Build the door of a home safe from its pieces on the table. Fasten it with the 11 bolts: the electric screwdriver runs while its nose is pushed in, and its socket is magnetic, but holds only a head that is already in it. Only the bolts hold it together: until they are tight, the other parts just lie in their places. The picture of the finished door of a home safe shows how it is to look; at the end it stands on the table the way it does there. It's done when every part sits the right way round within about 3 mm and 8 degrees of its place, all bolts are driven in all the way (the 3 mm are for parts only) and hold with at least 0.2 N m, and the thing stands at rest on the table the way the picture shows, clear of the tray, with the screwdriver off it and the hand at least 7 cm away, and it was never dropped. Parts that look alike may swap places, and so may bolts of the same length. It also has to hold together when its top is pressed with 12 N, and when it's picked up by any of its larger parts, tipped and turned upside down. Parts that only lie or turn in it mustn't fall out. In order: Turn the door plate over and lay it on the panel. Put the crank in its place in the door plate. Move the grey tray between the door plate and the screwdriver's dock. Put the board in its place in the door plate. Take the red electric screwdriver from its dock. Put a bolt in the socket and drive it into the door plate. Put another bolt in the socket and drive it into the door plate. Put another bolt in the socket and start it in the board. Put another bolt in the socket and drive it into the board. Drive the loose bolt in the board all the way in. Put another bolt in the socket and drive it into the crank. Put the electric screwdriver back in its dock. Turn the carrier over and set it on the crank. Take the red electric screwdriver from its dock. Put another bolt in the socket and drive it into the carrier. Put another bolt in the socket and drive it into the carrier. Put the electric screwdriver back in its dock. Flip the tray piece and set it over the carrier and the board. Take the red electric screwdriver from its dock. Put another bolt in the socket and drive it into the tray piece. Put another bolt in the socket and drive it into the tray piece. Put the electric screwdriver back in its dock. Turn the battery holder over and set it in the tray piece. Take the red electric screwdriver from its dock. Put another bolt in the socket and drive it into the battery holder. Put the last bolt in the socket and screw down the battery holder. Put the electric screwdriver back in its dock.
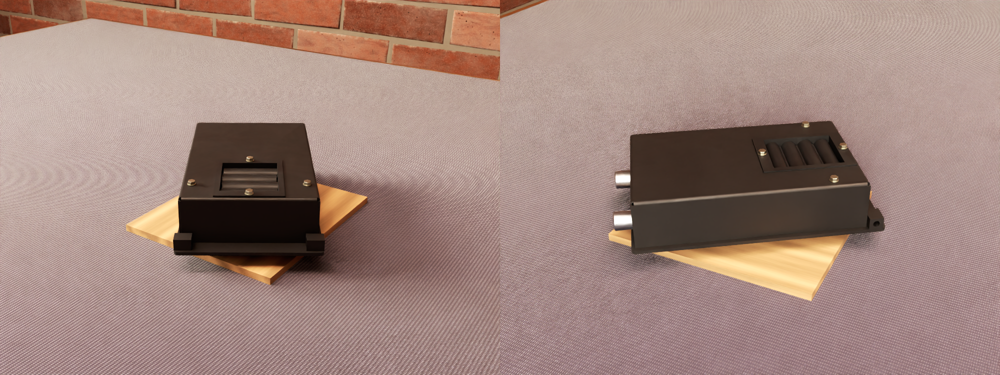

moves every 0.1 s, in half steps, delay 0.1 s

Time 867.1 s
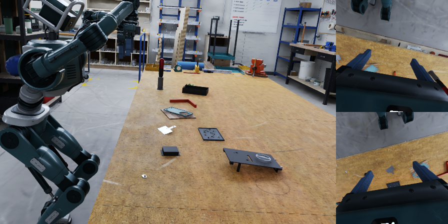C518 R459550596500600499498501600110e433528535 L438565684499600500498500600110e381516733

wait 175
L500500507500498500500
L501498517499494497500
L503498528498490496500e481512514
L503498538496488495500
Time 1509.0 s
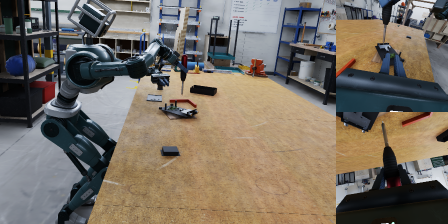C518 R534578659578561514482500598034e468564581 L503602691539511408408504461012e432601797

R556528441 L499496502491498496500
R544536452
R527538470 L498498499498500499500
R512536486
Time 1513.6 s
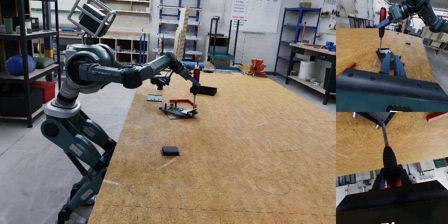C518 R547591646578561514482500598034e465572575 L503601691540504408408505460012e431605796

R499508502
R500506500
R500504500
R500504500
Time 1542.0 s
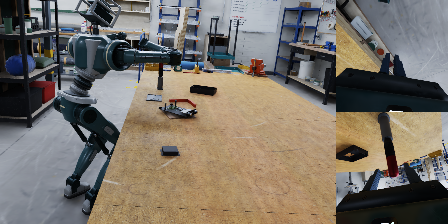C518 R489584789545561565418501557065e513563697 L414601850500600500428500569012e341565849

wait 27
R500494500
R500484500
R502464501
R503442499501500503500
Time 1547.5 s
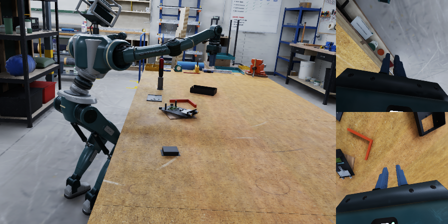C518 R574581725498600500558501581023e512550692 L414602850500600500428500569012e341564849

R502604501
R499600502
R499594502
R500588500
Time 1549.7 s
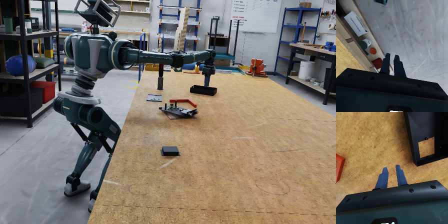C518 R572615756499600499545501590023e517566704 L394601854500600500418500557012e323564843

B503502542
B502502530
hold
hold
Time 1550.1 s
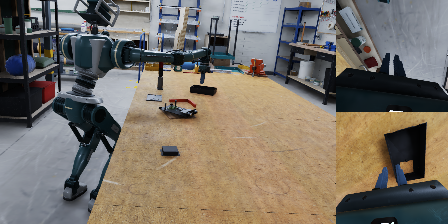C518 R567615777499600499535501594023e519566721 L380602856500600499412500548012e310564836

hold
hold
hold
hold
hold
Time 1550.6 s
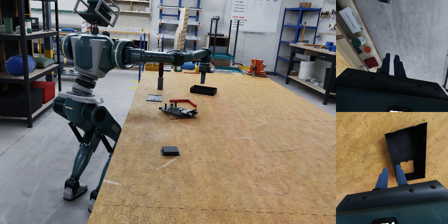C518 R568615776499600499535501594023e519566720 L380601856500600500413500549012e310564836

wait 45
R499508502
R499516502
R497524501
R497528501500498500500
R498526499
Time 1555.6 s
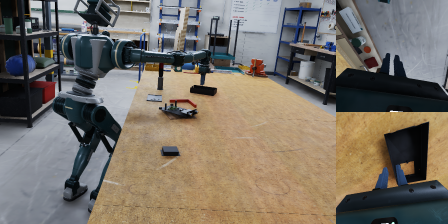C518 R567618777499600499535501594023e519567720 L380601856500600500413500549012e310564836

R500518500
R500510500
R500504500
hold
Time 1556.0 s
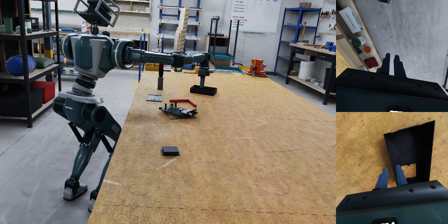C518 R567622777499600499534501594023e519569720 L380601856500600500413500549012e310564836

hold
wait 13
R500504500
R500508500
R500510500
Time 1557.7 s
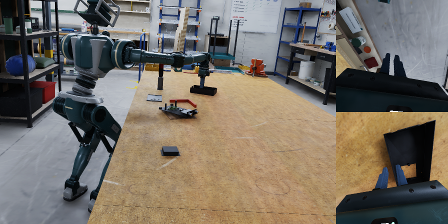C518 R567623777499600499534501594023e519569720 L380601856500600500413500549012e310564836

R500508500
R502508501
R502510501
R500512500
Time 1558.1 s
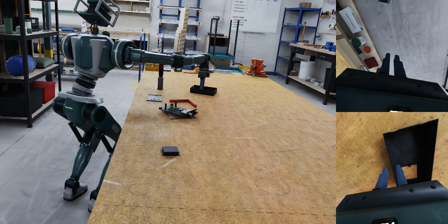C518 R567625777499600499534501594023e518570720 L380601856500600500413500549012e310564836

R500510500
R501510498
R500510500
R500510500
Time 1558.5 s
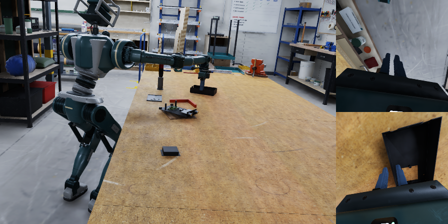C518 R568627777499600499534501594023e518571720 L380601856500600500413500549012e310564836

R500508500
R500510500
R500510500
R500510500
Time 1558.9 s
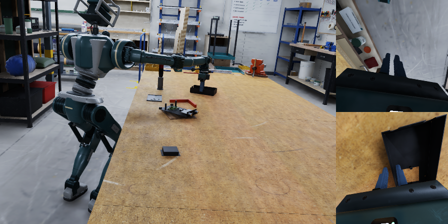C518 R567630776499600499534501594023e518572720 L380601856500600500413500549012e310564836

R500508500
R500506500
hold
hold
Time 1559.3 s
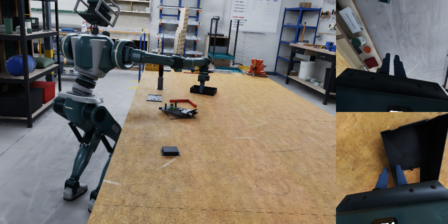C518 R568631776499600499534501594023e518572720 L380601856500600500413500549012e310564836

hold
hold
R500500500500500500478
hold
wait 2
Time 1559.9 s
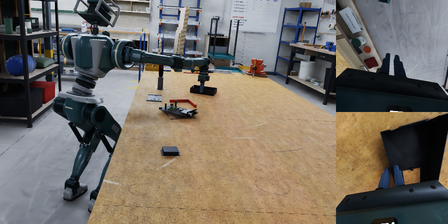C518 R568631776499600499534501594004e518572720 L380601856500600500413500549012e310564836

hold
hold
hold
hold
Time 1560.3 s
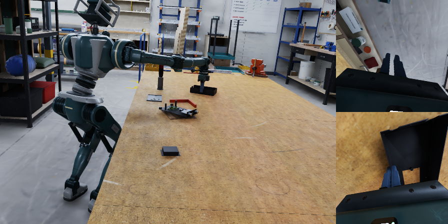C518 R568631777499600500534500594001e518572720 L380601856500600500413500549012e310564836

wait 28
R500500500
R500496500 L500494500
R498488499 L500484500
R498472499 L500470500
R500452500 L498460499
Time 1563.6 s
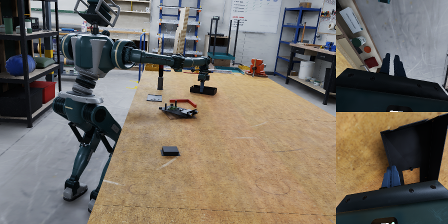C518 R567630776499600499534502594001e518572720 L380599856500600500413500549012e310564836

R502442501 L500462500e504474501
R500438500 L500472500
R500450500 L500482500
R500466500
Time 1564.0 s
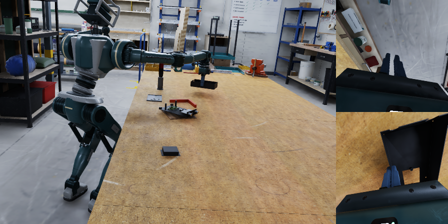C518 R567618776499600499534502594001e519568720 L380592856500600500413500549012e311559837

R500484500
hold
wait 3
R499496502
B499500497
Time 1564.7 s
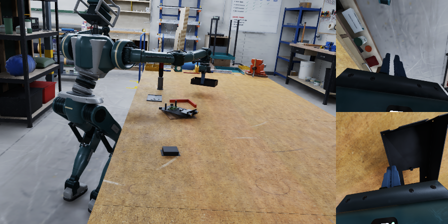C518 R567615776499600499534502594001e519566720 L380591856500600500413500549012e311559837

B496497486
R501498498 B491494468
B487491454
B485490449
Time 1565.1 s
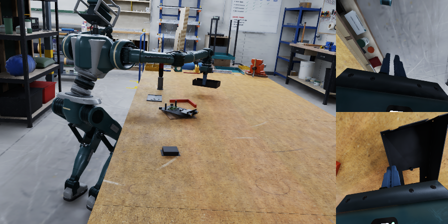C518 R571615757499600499542502591001e518566705 L392592852500600499417500556012e321559838

B487491455
B492495471
B496498487
B496497484
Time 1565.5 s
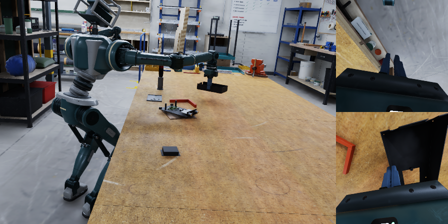C518 R574615734498600499551502586001e515566687 L404591845499600500423500564012e333559839

B492492468
B488489453
B487488450
B489490458
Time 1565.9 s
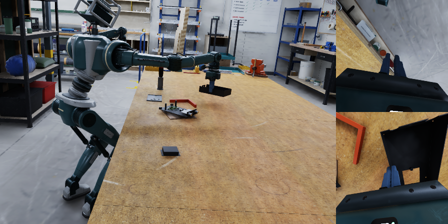C518 R574615705498600499561502579001e511566666 L420591836499600500431500573012e348559839

B494494475
B497497487
B497495481
B493490465
